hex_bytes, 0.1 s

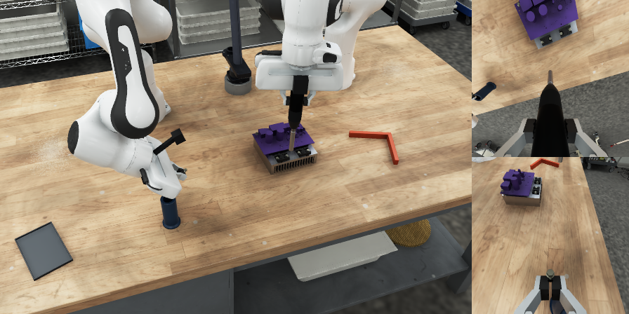R -140 780 784, 74 63 24, 36 -7 -93, 3. L 146 613 867, 0 100 -10, 100 0 -4, 34. Camera 917, 0 68 74, 100 0 0

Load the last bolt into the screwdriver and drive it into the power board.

89C8148D07FF89B81CF097FF803806800800800FFF
